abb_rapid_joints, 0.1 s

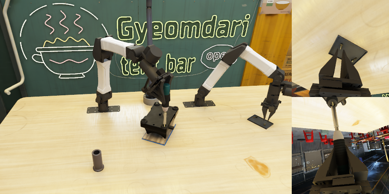R joints 41 5 85 35 90 0, 411 5 249, 62 54 -58, -65 76 0, 31. L joints -55 26 92 60 90 83, 319 590 39, 3 4 -100, -67 -74 -5, 14. Camera 1266 -185 761, -86 10 -49, 12 99 1
T_ROB_R: MoveAbsJ [41.0,5.4,85.0,34.8,90.0,0.1], vmax, fine, tool0;
T_ROB_R: g_MoveTo 31.4;
T_ROB_L: MoveAbsJ [-54.8,25.6,91.9,59.6,89.7,83.0], vmax, fine, tool0;
T_ROB_L: g_MoveTo 14.5;

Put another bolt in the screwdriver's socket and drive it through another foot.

T_ROB_R: MoveAbsJ [41.0,5.4,85.4,34.5,90.0,0.1], vmax, fine, tool0;
T_ROB_R: g_MoveTo 20.8;
T_ROB_L: g_MoveTo 14.6;
